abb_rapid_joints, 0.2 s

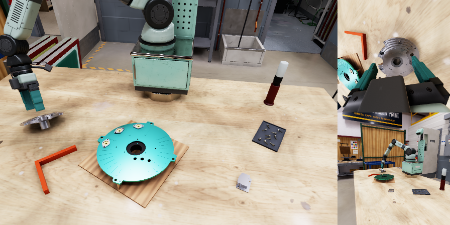R joints 72 58 14 91 23 38 -52, 326 -450 95, 36 24 -90, -45 -80 -39, 94. Camera 916 107 600, -78 -6 -62, -11 99 3
MoveAbsJ [72.0,57.6,13.6,90.8,23.4,37.6,-51.6], vmax, fine, tool0;
g_MoveTo 93.8;

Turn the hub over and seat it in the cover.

MoveAbsJ [71.7,58.3,13.8,90.8,23.6,36.7,-51.7], vmax, fine, tool0;
